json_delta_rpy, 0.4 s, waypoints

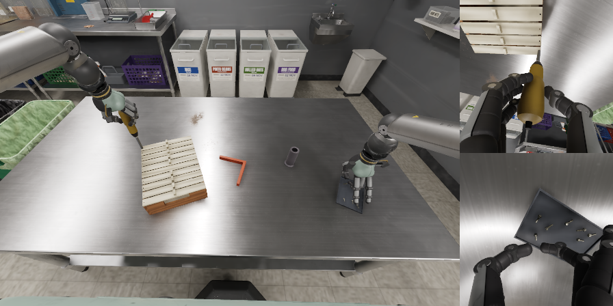R 561 -491 30, 0 0 -100, -99 -11 0, 11, tips 0 -15 129, 23 102 129, 0 13 131, -23 100 132. L 685 416 247, 31 4 -95, -27 96 -5, 31, tips 0 20 143, 23 -14 144, 0 -28 146, -23 -17 145. Base. Camera 133 0 685, 66 1 -75, 2 -100 0

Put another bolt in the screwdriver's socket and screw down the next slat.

{"right": {"position": {"x": 0.0, "y": 0.6, "z": -8.6}, "thumb": {"thumb_x": 0.0, "thumb_y": -0.6, "thumb_z": 0.1}, "index": {"index_x": 0.0, "index_y": -0.1, "index_z": 0.1}, "middle": {"middle_x": 0.0, "middle_y": -0.1, "middle_z": -0.1}, "ring": {"ring_x": 0.0, "ring_y": 3.3, "ring_z": -3.3}}, "left": {"position": {"x": -0.8, "y": 4.6, "z": 1.6}, "rotation": {"roll": -0.9, "pitch": 0.1, "yaw": 0.0}, "grip": 0.13, "thumb": {"thumb_x": 0.0, "thumb_y": -25.0, "thumb_z": -11.0}, "index": {"index_x": 0.0, "index_y": 4.9, "index_z": -1.2}, "middle": {"middle_x": 0.0, "middle_y": 29.5, "middle_z": -11.7}, "ring": {"ring_x": 0.0, "ring_y": 11.0, "ring_z": -4.0}}}
